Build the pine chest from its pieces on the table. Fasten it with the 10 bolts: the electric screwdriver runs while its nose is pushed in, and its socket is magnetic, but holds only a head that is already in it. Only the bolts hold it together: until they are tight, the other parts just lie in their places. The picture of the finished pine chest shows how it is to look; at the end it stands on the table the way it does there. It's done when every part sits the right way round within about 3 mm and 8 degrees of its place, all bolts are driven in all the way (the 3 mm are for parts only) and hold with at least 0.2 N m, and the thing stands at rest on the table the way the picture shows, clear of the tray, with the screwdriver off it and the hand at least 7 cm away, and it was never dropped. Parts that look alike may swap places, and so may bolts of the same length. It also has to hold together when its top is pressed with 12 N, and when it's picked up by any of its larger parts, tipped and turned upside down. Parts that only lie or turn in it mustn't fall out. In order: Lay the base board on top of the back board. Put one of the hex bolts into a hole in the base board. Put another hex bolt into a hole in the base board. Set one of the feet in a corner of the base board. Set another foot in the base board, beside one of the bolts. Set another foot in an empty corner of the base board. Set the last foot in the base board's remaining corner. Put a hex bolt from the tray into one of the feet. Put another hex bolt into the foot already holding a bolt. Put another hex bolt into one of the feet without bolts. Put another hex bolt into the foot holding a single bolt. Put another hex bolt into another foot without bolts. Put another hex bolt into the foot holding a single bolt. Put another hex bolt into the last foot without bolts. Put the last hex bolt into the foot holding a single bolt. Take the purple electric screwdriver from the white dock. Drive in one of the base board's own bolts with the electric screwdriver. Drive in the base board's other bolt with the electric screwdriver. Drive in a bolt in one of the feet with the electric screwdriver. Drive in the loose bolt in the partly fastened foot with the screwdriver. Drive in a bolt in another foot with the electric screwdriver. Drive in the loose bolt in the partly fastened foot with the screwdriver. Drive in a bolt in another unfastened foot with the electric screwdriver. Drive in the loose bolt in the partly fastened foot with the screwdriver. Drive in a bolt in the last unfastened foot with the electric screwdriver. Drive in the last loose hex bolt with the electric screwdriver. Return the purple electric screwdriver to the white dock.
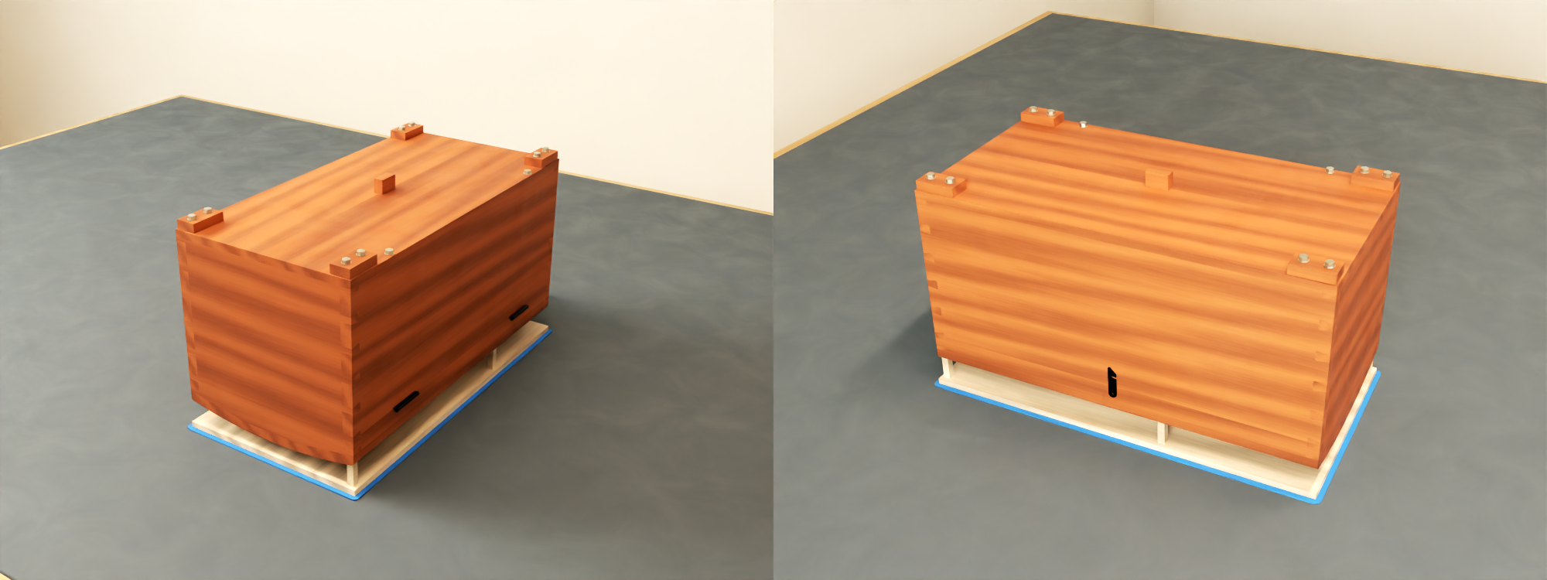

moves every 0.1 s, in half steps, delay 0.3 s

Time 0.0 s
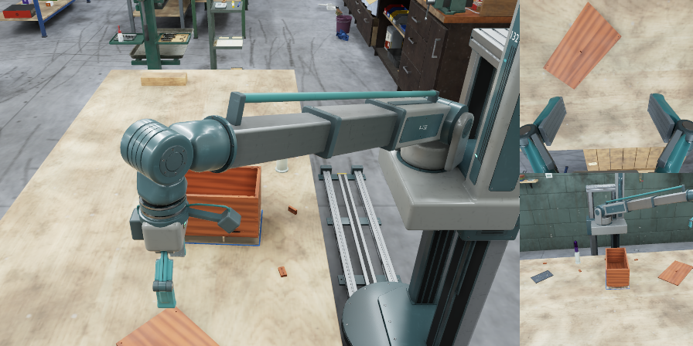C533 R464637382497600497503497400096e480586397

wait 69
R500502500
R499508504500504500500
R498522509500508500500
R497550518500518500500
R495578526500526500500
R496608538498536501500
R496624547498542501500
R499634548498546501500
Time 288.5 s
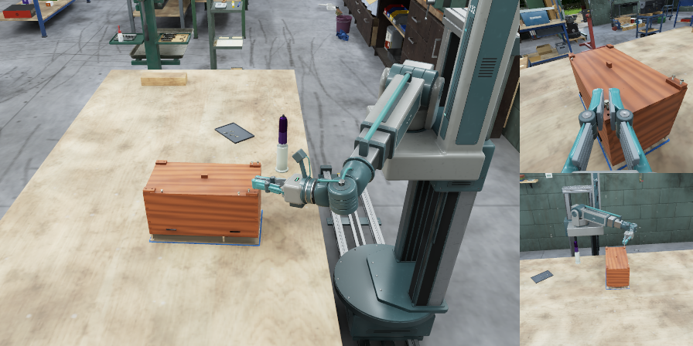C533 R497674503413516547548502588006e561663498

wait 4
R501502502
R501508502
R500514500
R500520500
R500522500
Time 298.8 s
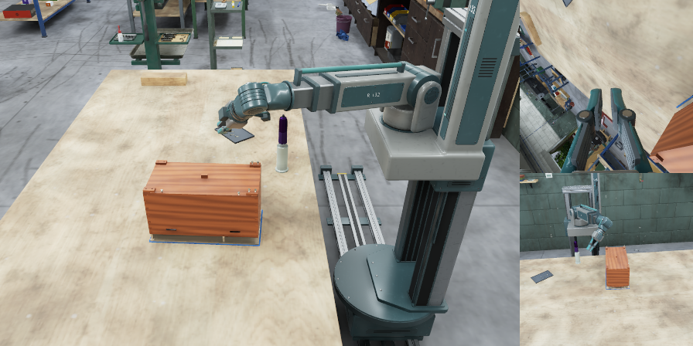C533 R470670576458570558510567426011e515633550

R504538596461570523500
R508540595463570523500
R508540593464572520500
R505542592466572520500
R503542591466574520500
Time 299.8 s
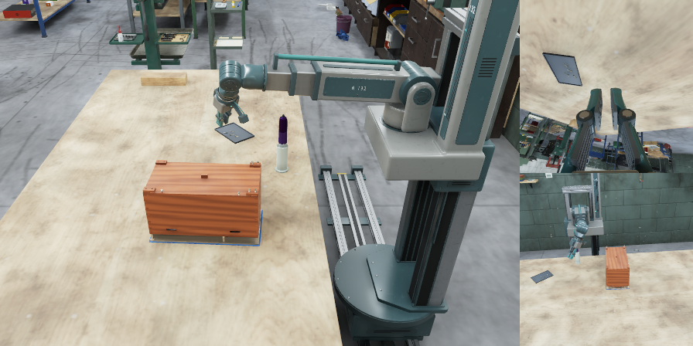C533 R470684611482588545424516437011e502635587

R501542591473578514500
R502540589474578511500
R503540591474578511500
R502540589476578511500
R503542591476578509500
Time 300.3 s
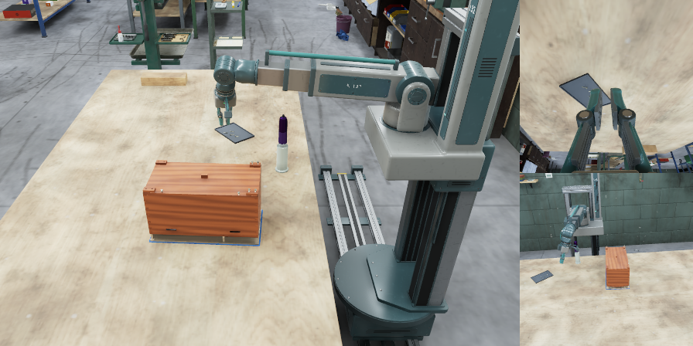C533 R470693628492594533402498481011e497639608

R503542591476578509500
R503544593477580506500
R504546588477578506500
R504548582478572504500
R505548569482562503500
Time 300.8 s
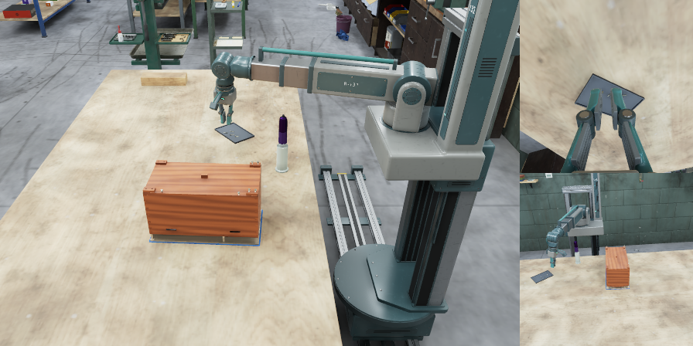C533 R470700645499598518406492534011e493643630

R504548551488544501500
R503546532492530502500
R501534518
R500522508
R499514504
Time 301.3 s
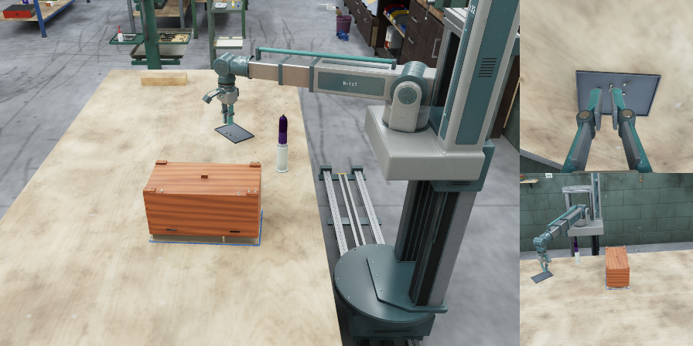C533 R471709659501600504431497572011e492651650

hold
R500504500
R500502500
hold
hold
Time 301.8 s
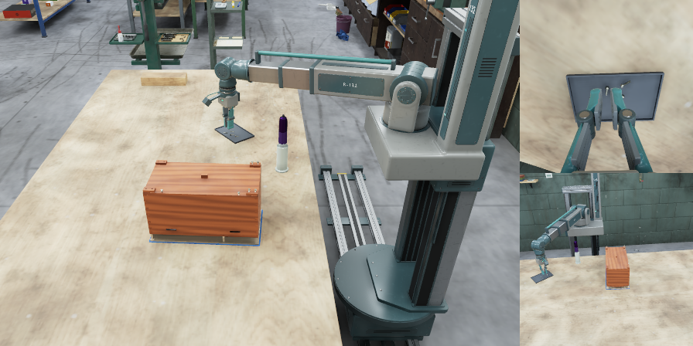C533 R471714662500600503436498577011e493655653

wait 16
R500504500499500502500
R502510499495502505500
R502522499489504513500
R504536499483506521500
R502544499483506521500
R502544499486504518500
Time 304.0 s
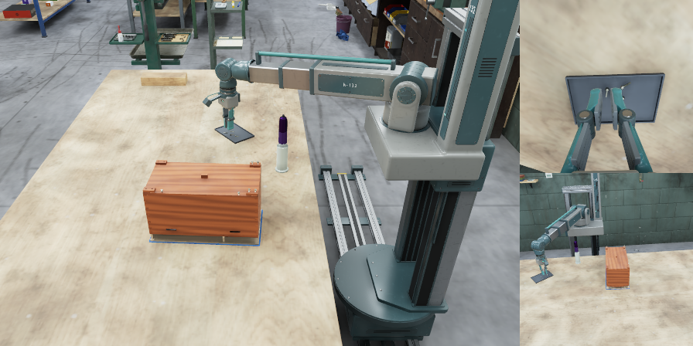C533 R471715662499600502436498577011e493655653

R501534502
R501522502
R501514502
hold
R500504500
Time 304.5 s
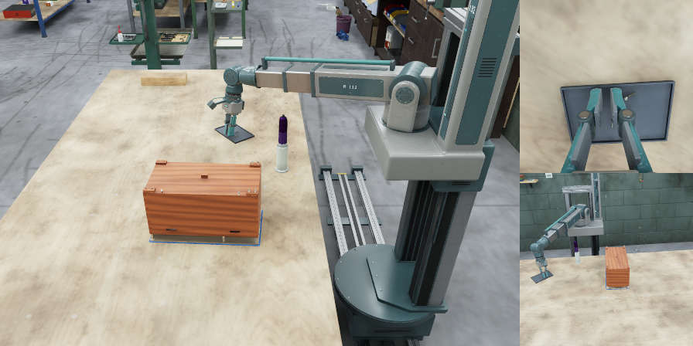C533 R471722662487599493439498579011e499662657

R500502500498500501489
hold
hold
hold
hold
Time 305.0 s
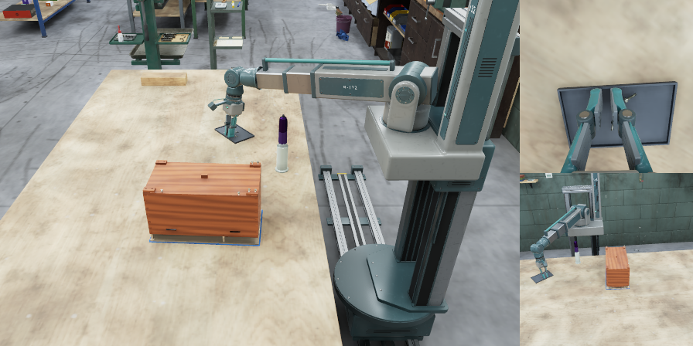C533 R471724662487599493439498579011e500664657

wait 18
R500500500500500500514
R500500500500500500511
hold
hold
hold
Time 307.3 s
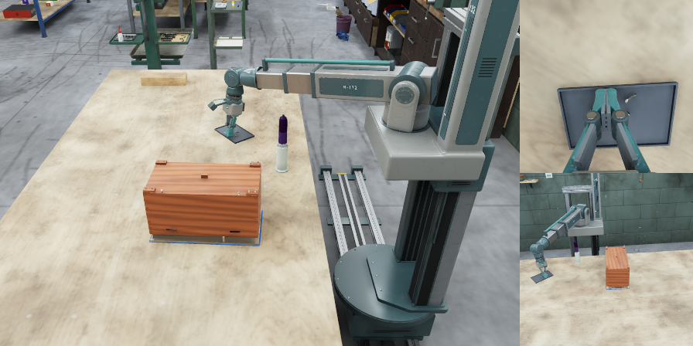C533 R471724662487599492439498579000e500664658

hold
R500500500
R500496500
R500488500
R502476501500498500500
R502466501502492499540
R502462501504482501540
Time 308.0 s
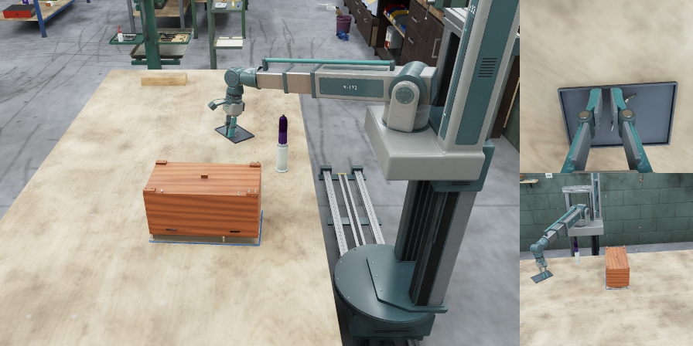C533 R471724662487599492439498579011e500664658

R504464501506468500540
R510470499508452500540
R513476501510438499540
R515482500512428499540
R516486500514424498531
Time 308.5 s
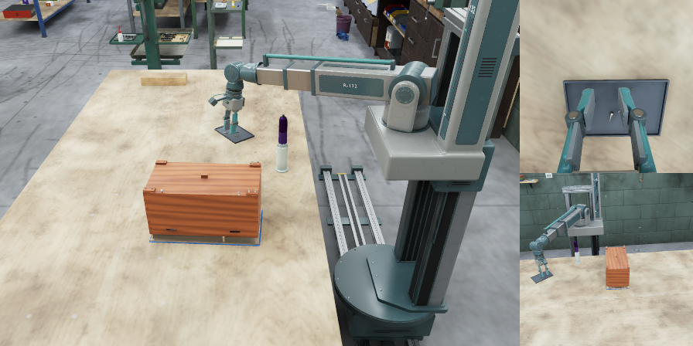C533 R472718662487599493433497574037e500659657

R516486500512422499500
R515486500512422497500
R515486500511420495500
R515486500509420495500
R515486500509422495500
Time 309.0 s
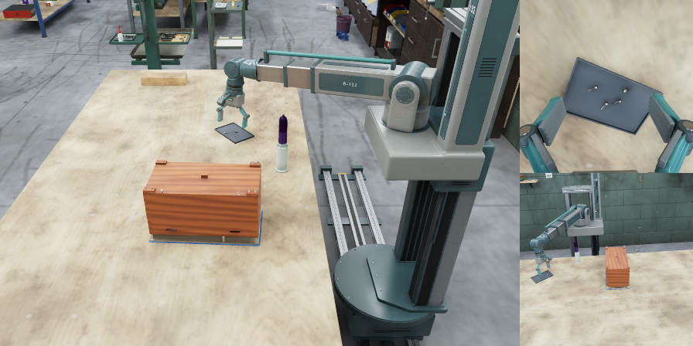C533 R475714662491599496407493537096e501655656

R515486500507426496500
R513488501507432494500
R511492501505444495500
R507494502503460495500
R504498501503476497500
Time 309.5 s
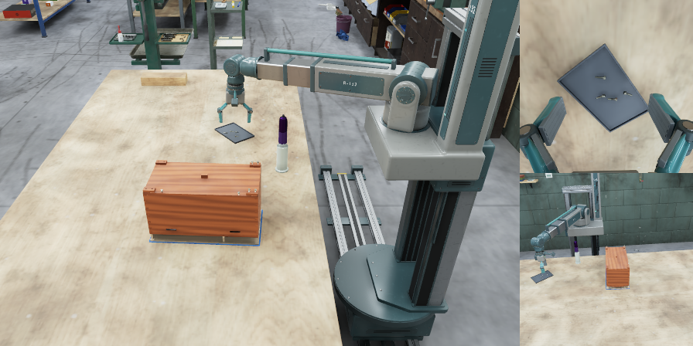C533 R478712663494600499401494490096e500652654

R502498501
R502500499500494500500
R500500500500498500500
hold
hold
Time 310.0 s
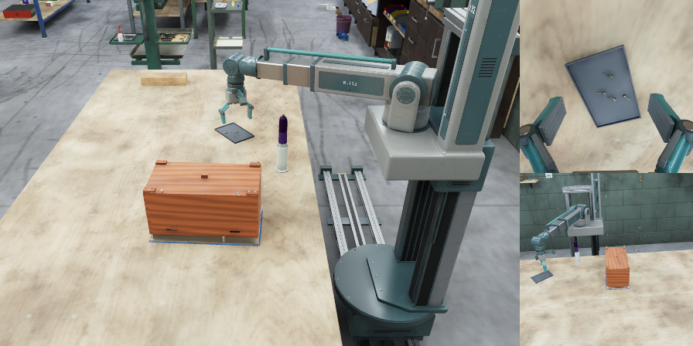C533 R479710663498600501408498460096e500651653

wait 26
R500500500500502500500
R499500498500508500460
R499502498500520500460
R497502497500536500460
R495504497500552500460
R495506497502564499460
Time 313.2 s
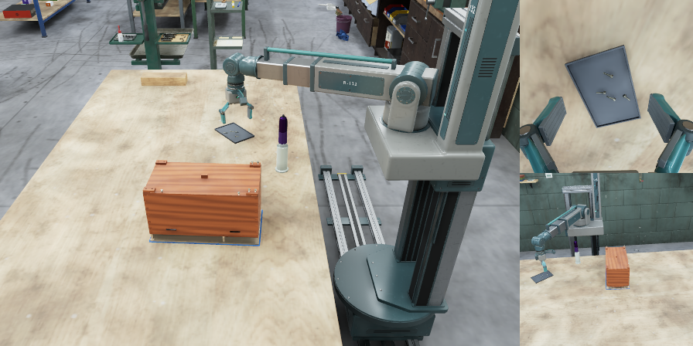C533 R479710663498600501408498460096e500651653

R495506497502574499460
R495506497502578499465
R495506497500582500500
R497506497500582500500
R497506497500582500500
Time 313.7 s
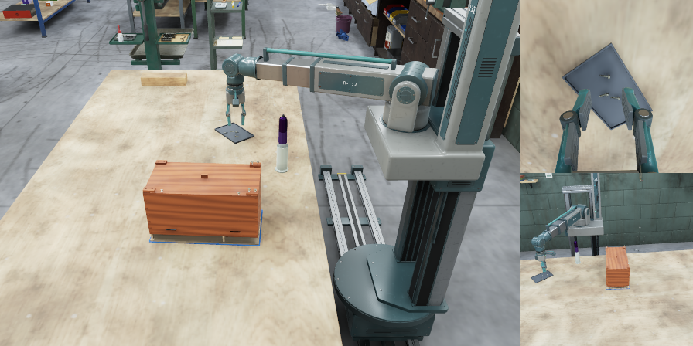C533 R479711662498600502400498491031e499652652

R495506497502582499500
R495506497502582499500
R493506498502582499500
R495506497502582499500
R494506500500582500500
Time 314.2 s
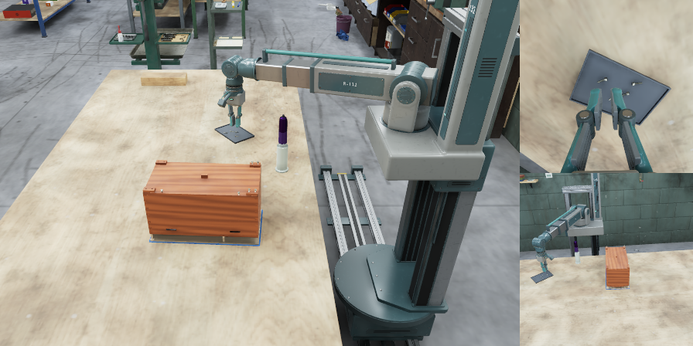C533 R478712661499600503410498544011e499653652

R494506500500582500500
R494506500500582500500
R495506497502578499500
R495506497502572499500
R495506497502558499500
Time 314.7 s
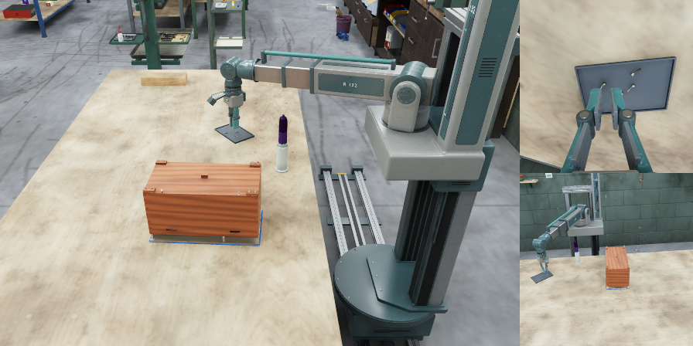C533 R476713661501600503446498584011e498654651

R498504499500540500500
R499504498500524500500
R499502498
hold
hold
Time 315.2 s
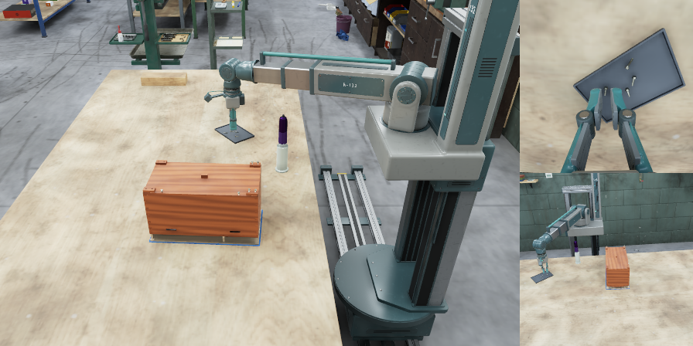C533 R474715660502600502488498599011e497655651

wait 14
R500506500500502500500
R500516500500504500500
R501530502500510500500
R501542502500512500500
R501544502500512500500
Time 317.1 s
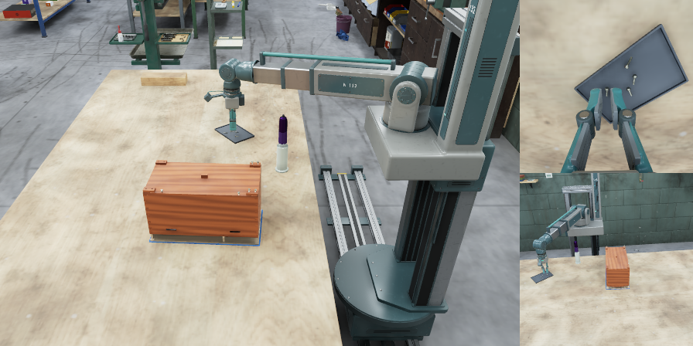C533 R474715660502600502493498600011e497655651

R501540502
R500528500
R500518500
R500510500
R500506500
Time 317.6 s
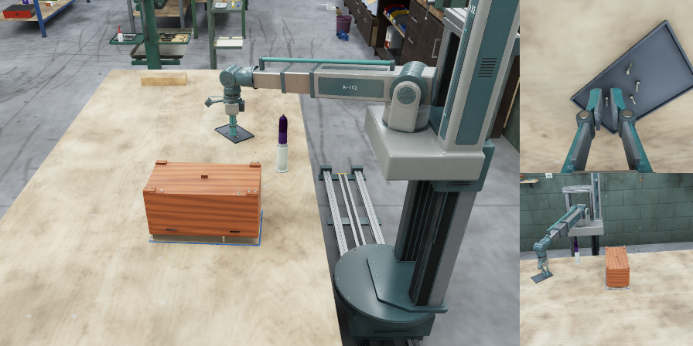C533 R474722660502600502499498600011e497661651

hold
R500502500500500500489
hold
hold
hold
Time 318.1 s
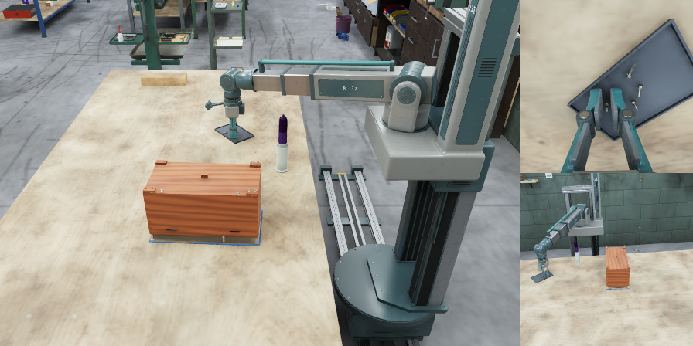C533 R474724660502600502500498600011e497663651

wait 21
R500500500
R500496500
R499490498
R499480498
R494470487496496501500
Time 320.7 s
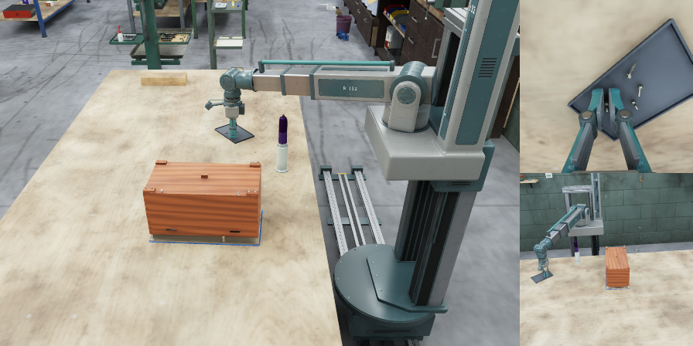C533 R474724660502600502500498600006e496663651

R488462470491490505500
R477458446482482511500
R463456421476472517500
R454454401471464523500
R451452385466460526500
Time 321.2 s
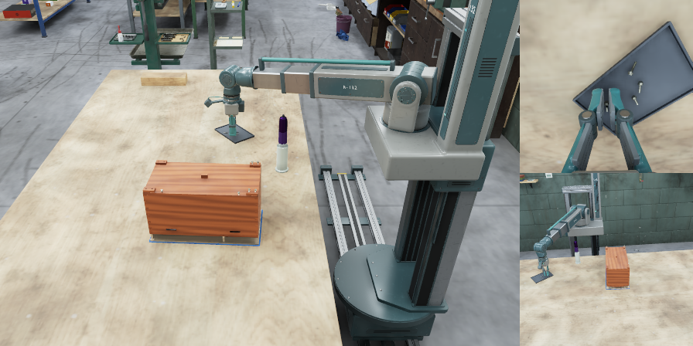C533 R474720659501600500498500600006e496660651

R449450379464456529500
R447448378463456531500
R445446376464454533500
R444444374464456533500
R443440373464456533500
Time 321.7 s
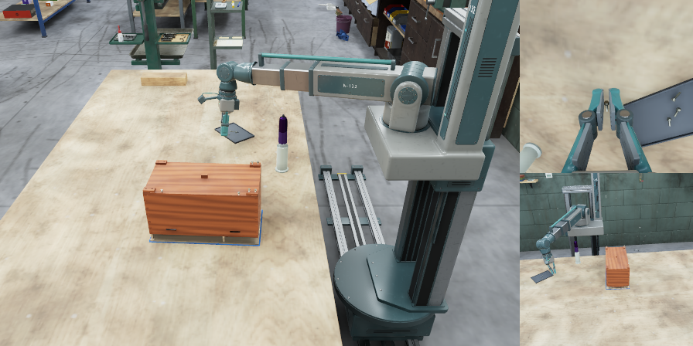C533 R467712643491598484478514597006e495654644

R441438371464456535500
R441438371462456536500
R440440369462458536500
R442442369462460536500
R445444370463460537500
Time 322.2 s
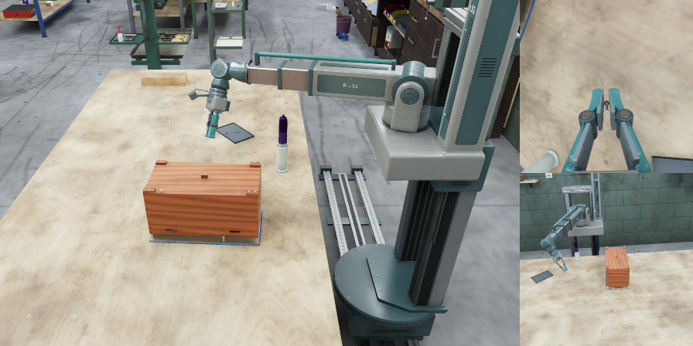C533 R455700617479587456444527579006e490650637

R448444373463462537500
R450446375463462537500
R452446374461464538500
R450446373461466538500
R447446371461468538500
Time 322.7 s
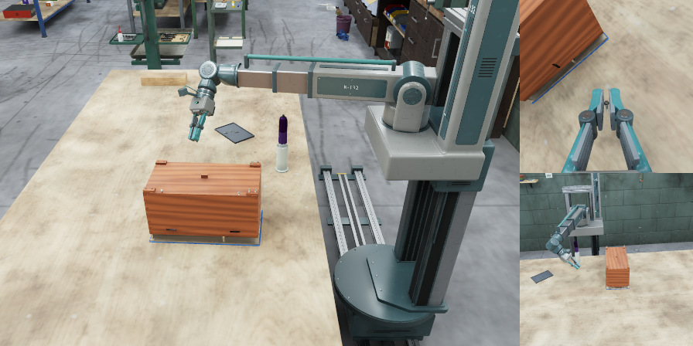C533 R445689592476569431420526553006e481650628

R447446370461470538500
R447448371461472538500
R448452375461476538500
R453462393464480533500
R464478415470486525500
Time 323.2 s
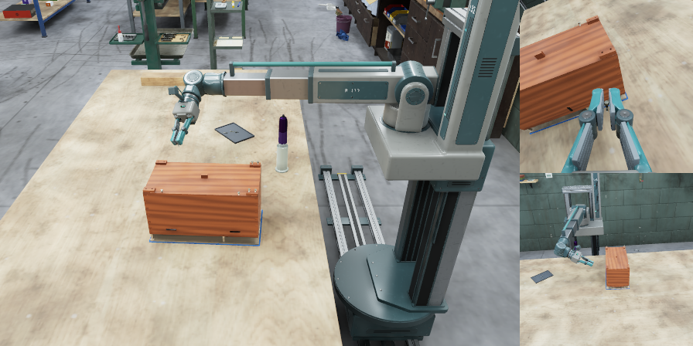C533 R435678568480544412405514528006e469653616

R476496442480490518500
R486512464488494510500
R495520481
R497520490
R501514496498500501500
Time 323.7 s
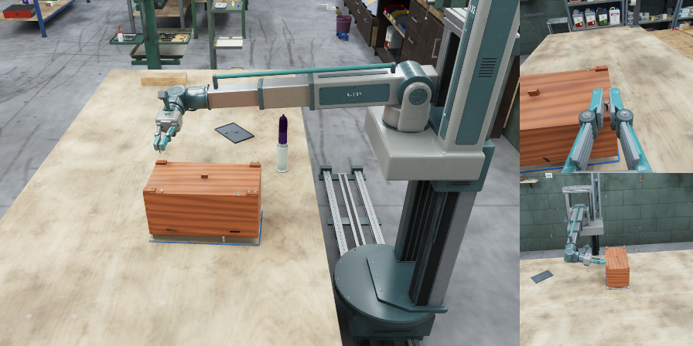C533 R427672548486520403401498514006e457659603

hold
hold
hold
hold
hold
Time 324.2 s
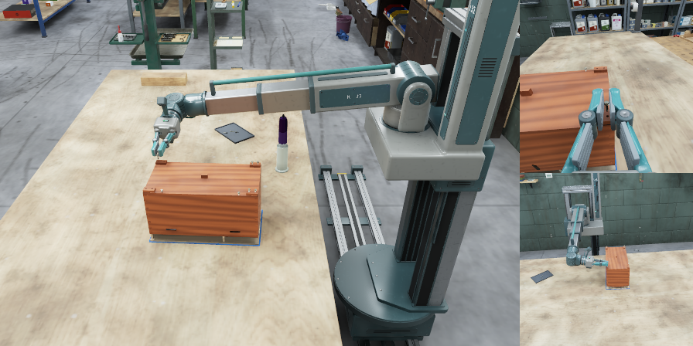C533 R426675546487517402401496513006e456664601

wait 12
R499500502
R499500504498500499500
hold
hold
hold
hold
hold
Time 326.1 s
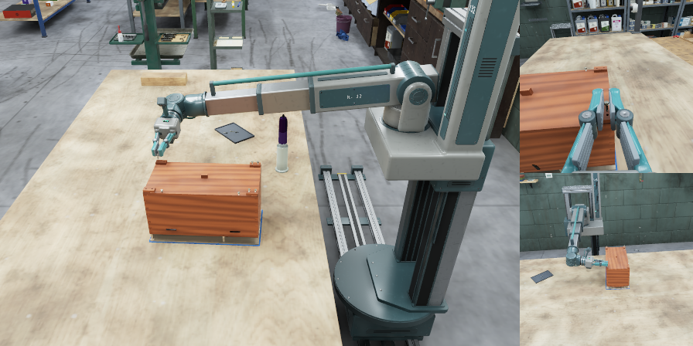C533 R426675546487516402401497513006e456664602

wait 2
R500502500
R500506500
R500514500
R500518500
R500522500
R500518500
R500512500
hold
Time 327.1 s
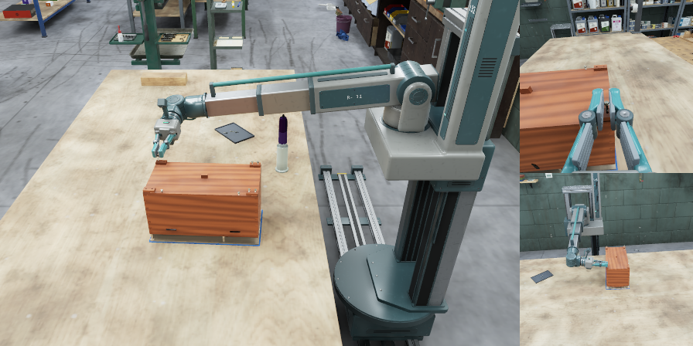C533 R426676546487516402401497513006e456666602

hold
hold
hold
hold
hold
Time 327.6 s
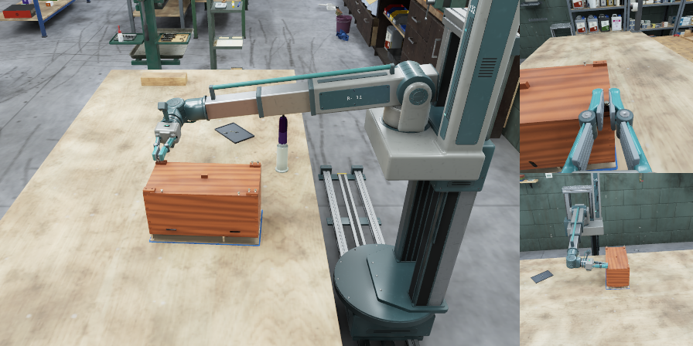C533 R426679546487516402401497513006e456668602

hold
hold
R500498500
hold
hold
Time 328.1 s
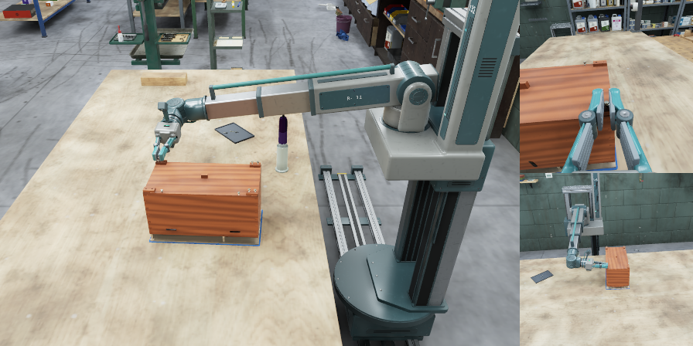C533 R426679546487516402401497513006e456668602

R500498500
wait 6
R500502500
R500504500
hold
hold
hold
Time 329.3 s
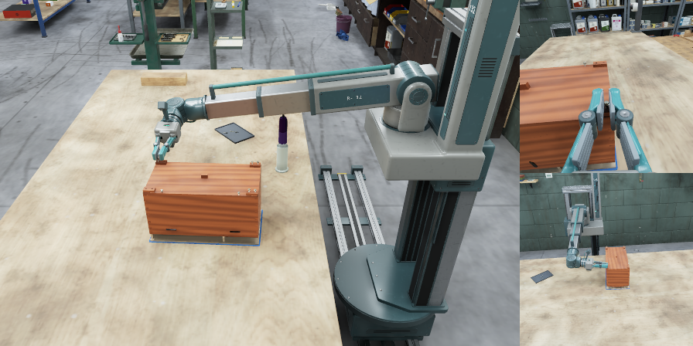C533 R426678546487516402401497513006e456667602

hold
hold
hold
hold
hold
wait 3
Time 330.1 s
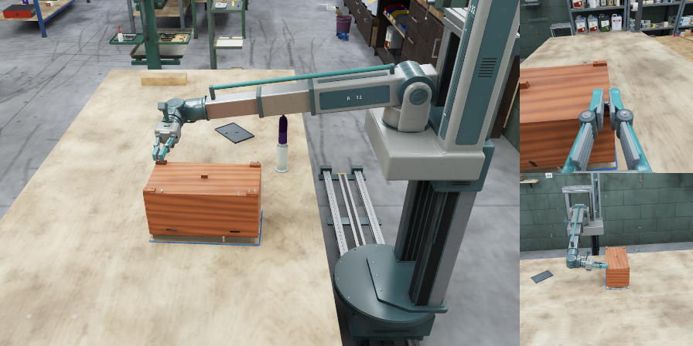C533 R426679546487516402401497513006e456668602

hold
hold
hold
hold
hold
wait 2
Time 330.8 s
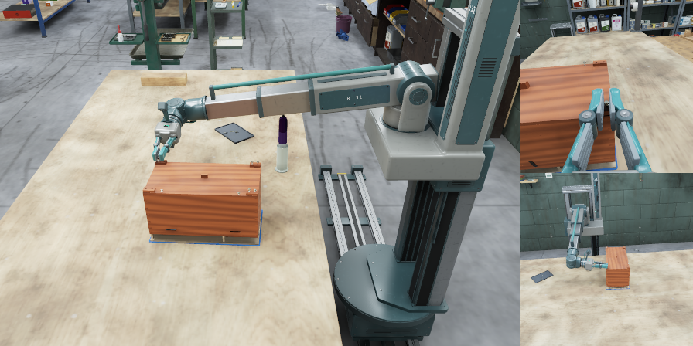C533 R426679546487516402401497513006e456668602

hold
hold
hold
hold
hold
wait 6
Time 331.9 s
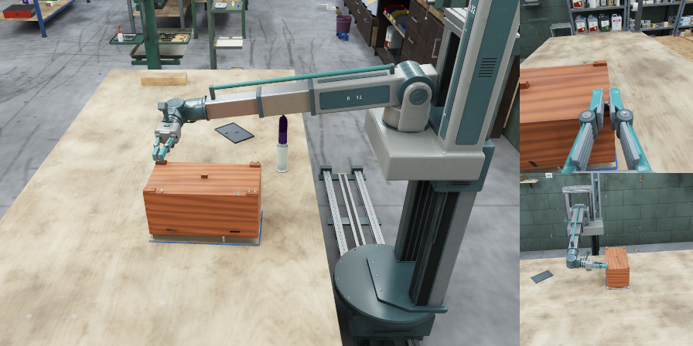C533 R426679546487516402401497513006e456668602

hold
R500500500500500500514
R500500500500500500506
hold
hold
